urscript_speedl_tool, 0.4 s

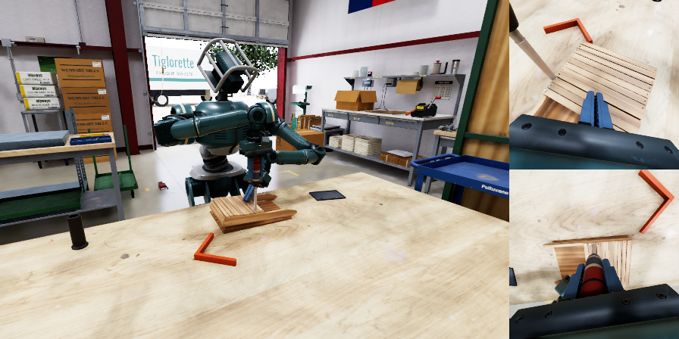R 5 302 912, -1 100 0, -84 0 -54, 30. L -29 438 995, -43 69 -58, -68 17 72, 3. Base. Camera 512, 0 30 95, 100 -1 0

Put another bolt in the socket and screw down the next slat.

speedl(in_tool([0.000, 0.000, -0.046, 0.00, 0.00, 0.00]), a=5) # right
rq_move(255) # right
speedl(in_tool([0.000, 0.000, 0.000, 0.00, 0.00, 0.00]), a=5) # left
rq_move(240) # left
set_base([0.000, 0.000, 0.000])
